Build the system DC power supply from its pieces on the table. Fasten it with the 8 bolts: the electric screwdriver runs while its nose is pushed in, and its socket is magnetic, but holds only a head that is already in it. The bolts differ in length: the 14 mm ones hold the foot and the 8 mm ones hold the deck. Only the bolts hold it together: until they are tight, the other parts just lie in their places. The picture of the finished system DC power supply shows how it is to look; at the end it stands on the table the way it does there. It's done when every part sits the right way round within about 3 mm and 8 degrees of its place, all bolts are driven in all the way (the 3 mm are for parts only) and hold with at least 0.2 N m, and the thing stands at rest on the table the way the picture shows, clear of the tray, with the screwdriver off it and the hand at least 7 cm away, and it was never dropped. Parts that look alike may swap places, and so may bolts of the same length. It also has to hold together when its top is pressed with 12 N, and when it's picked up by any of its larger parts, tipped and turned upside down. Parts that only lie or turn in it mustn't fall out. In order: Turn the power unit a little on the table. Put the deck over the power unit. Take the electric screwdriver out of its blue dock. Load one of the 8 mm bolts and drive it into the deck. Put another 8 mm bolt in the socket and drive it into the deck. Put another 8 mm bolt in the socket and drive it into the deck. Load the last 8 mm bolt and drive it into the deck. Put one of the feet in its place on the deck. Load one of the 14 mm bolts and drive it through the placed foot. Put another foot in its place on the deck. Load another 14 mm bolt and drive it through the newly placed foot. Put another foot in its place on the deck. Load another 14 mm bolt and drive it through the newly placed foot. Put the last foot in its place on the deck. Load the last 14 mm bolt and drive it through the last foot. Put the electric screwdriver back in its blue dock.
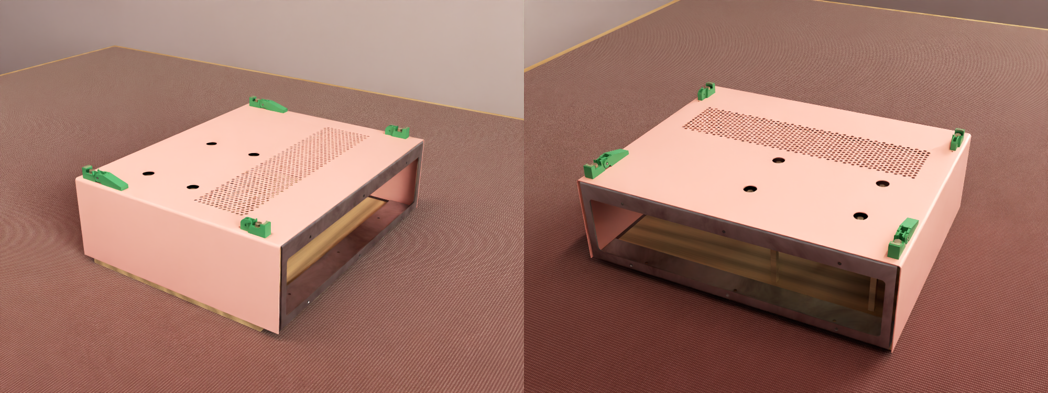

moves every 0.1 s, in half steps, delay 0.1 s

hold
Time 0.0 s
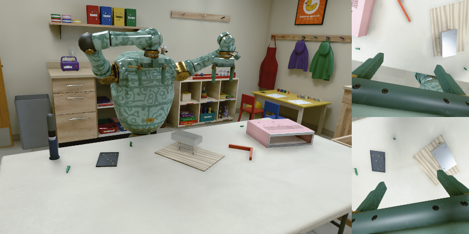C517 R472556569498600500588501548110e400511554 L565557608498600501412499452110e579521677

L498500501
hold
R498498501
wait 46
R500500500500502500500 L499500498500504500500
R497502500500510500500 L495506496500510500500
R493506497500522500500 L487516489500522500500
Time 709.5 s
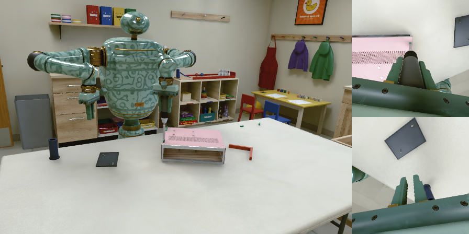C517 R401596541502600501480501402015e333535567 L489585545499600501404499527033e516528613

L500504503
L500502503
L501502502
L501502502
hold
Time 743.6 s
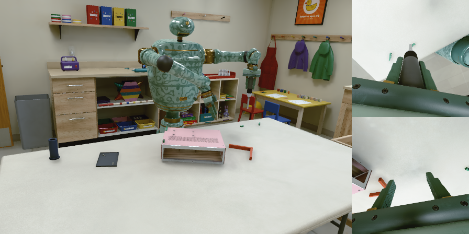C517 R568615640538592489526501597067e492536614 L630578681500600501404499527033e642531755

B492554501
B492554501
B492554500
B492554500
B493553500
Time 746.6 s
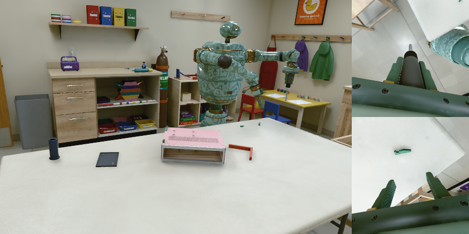C517 R658615707538592489526501597067e579536679 L720578748500600501404499527033e729531820

hold
hold
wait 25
R498500501
R497506500
R497514500
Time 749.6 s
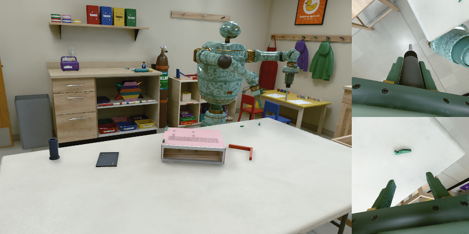C517 R658615707538592489526501597067e579536679 L719578748500600501404499527033e729531820

R499528498
R502540499
R499554498
R499562498500502500500
R498562497
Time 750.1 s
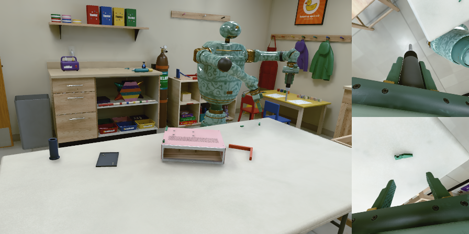C517 R658626707538592489526501597067e580544681 L720578748500600501404499527033e729531820

R496560498
R496552498
R497540500
R499526498
R500514500
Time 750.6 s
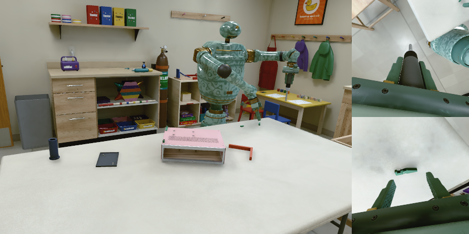C517 R657639706538592489527501596067e581553683 L719578748500600501404499527033e729531820

hold
hold
hold
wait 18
R498498501500500500503
R499502498
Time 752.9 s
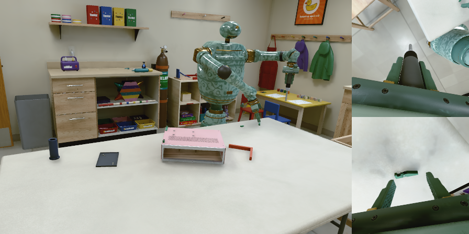C517 R657641706538592489527501596067e581553683 L719578748500600501404499527033e729531820

R496506495500502500493
R497512492
R497518490
R497520492
R498516497
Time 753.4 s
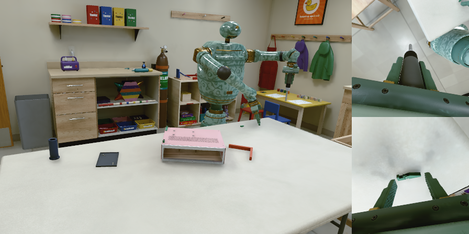C517 R657644704538592488527501596061e580556684 L719578748500600501404499527033e729531820

R497512500
R497508502
R497504502
hold
hold
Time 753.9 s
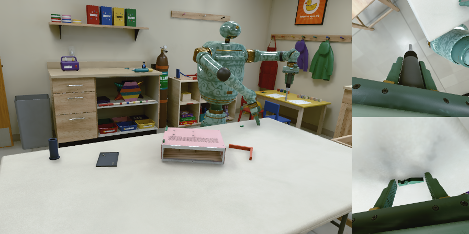C517 R657646704538592488527501596061e580557684 L719578748500600501404499527033e729531820

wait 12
R500500500499500498494
hold
R498498501500500500500
R498498501
hold
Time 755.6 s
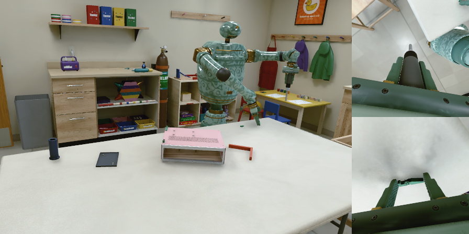C517 R657646704538592488527501596055e580557684 L719578748500600501404499527033e729531820

R500500500500500500460
R500498500500500500460
R498498501500500500490
R498500501500500500490
R498500501500500500490
hold
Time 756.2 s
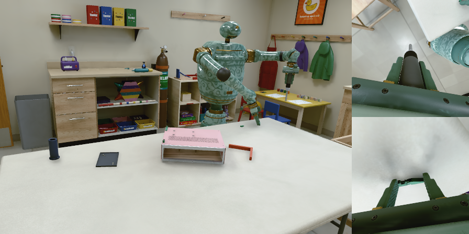C517 R656646704538592488527501596054e580557684 L719578748500600501404499527033e729531820

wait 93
R500498500
R500492500
R502482499502502499500
R501474494508508497500
R500470490515518494500
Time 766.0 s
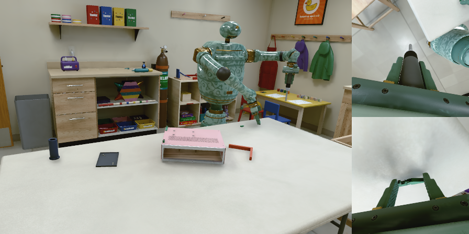C517 R657643704538592489530499595054e579556683 L720578748500600501404499527033e729531820

R501466484528532487500
R499466481538544485500
R500468476547552483500
R499470471554556483500
R498470470558556485500
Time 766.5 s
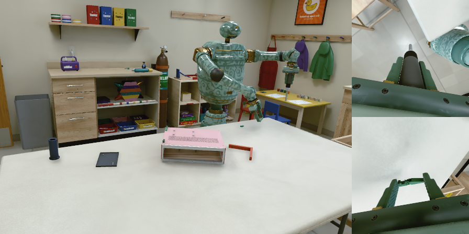C517 R657634698549587505562462569054e565559679 L719578748500600501404499527033e729531820

R496470468559554486500
R496470468562554490500
R498468470564552493500e456532507
R498468470565550495500
R496470471566548496500
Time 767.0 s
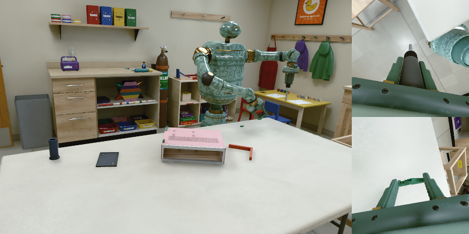C517 R657626688563574524576435501054e552567680 L719578748500600501404499527033e729531820

R496470471567546501500
R496468471570542504500
R498468470572540504500
R499468471574538506500
R497468472570534508500
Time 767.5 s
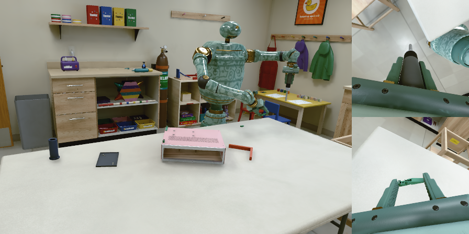C517 R656618679573555540565460435054e549572682 L719578748500600501404499527033e729531820

R498472474567528511500
R498482480556522509500
R497490485541516505500
R499498491524510502500
R499502498511504502500
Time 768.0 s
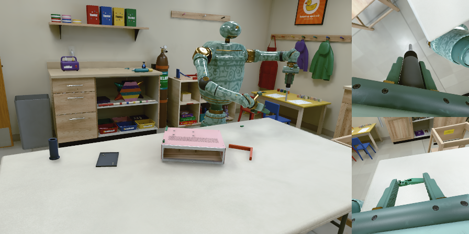C517 R655615673578540548552499415054e551574684 L719578748500600501404499527033e729531820

hold
R498500501
hold
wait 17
B500499500
B500495500
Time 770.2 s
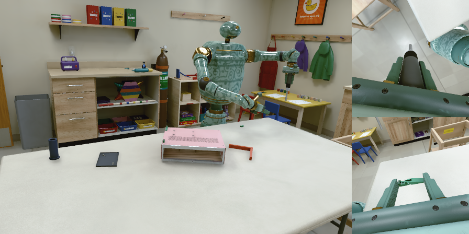C517 R655615673578540548552500415054e551574684 L719578748500600501404499527033e729531820

B501489500
B502483500
B502477500
B502472499
B503466499
